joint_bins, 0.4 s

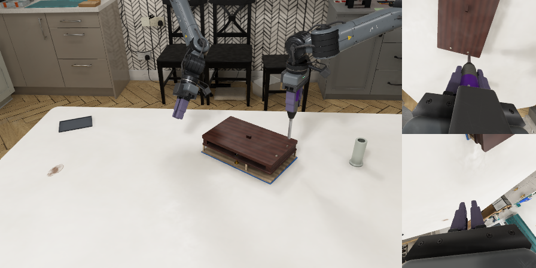R joints -18 43 -59 91 37 -20 71, 257 -266 156, 68 3 -73, 29 91 31, 14. L joints -20 32 -39 118 -50 -77 2, 145 138 245, 0 0 -100, -100 9 0, 35. Torso joints 748. Base. Camera 1175 450 812, -70 -47 -54, -53 85 -5

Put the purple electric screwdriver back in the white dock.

128 130 129 129 127 127 129 37 104 175 127 151 170 152 143 68 127 128 128 128
